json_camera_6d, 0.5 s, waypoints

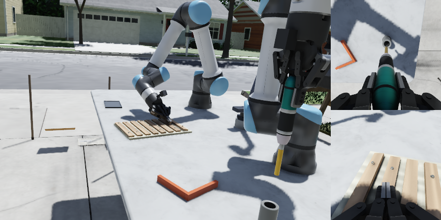R 11 45 1375, 54 71 -45, -73 13 -67, 0. L 252 -34 566, -11 96 26, 30 28 -91, 29. Camera 443, 7 -96 -26
{"right": {"position": [0.011, 0.045, 1.375], "rotation": [0.414, -0.693, -0.590, -0.729, 0.135, -0.671], "gripper": 0.000}, "left": {"position": [0.252, -0.034, 0.566], "rotation": [0.946, 0.021, 0.324, 0.305, 0.285, -0.909], "gripper": 0.029}}

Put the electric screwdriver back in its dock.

{"right": {"position": [0.011, 0.051, 1.376], "rotation": [0.423, -0.683, -0.596, -0.727, 0.137, -0.673], "gripper": 0.000}, "left": {"position": [0.250, -0.001, 0.576], "rotation": [0.952, 0.027, 0.303, 0.284, 0.282, -0.916], "gripper": 0.020}}
